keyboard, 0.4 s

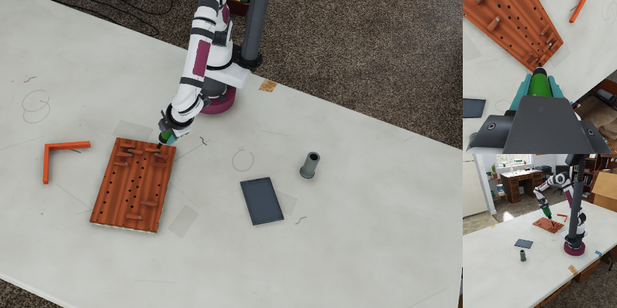R -63 1068 801, -22 92 32, -52 -39 76, 34. Camera 1255, 9 82 57, 99 -11 0

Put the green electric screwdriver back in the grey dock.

> d2 r4 s1 x34
